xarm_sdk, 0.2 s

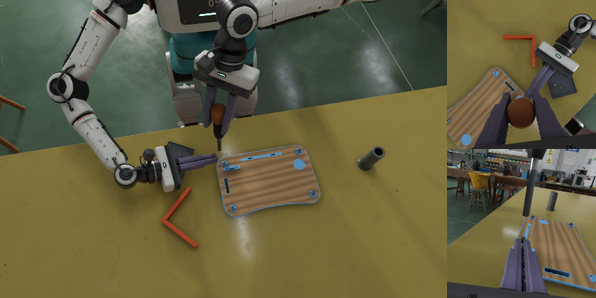R 450 -66 70, -16 96 -23, 99 17 -1, 2. L 457 -51 280, 28 -20 -94, -58 -82 0, 35. Base. Camera 806 -93 871, -43 7 -90, 16 99 0
right.set_servo_cartesian([450.2, -66.2, 69.8, -178.7, -76.6, 98.4])
right.set_gripper_position(12)
left.set_servo_cartesian([456.6, -51.4, 280.3, 180.0, -20.3, -35.1])
left.set_gripper_position(230)
base.move(0.0, 0.0, 0.0)

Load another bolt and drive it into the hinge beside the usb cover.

right.set_servo_cartesian([448.5, -56.9, 70.8, -179.6, -76.8, 99.3])
right.set_gripper_position(1)
left.set_servo_cartesian([456.1, -51.0, 281.0, 180.0, -20.3, -35.1])
left.set_gripper_position(164)
base.move(0.0, 0.1, 0.0)
